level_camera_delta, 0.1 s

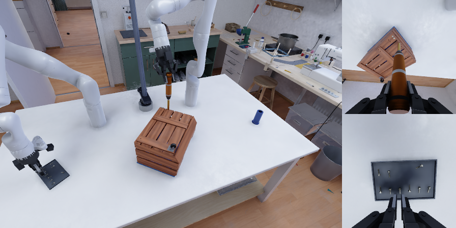R -593 759 469, 0 100 0, 76 0 -65, 8. L 0 440 808, 23 88 -42, 87 0 48, 31. Camera 807, 2 64 77, 100 -3 0

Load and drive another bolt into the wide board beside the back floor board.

R501508500500497500501 L500504500500500500470
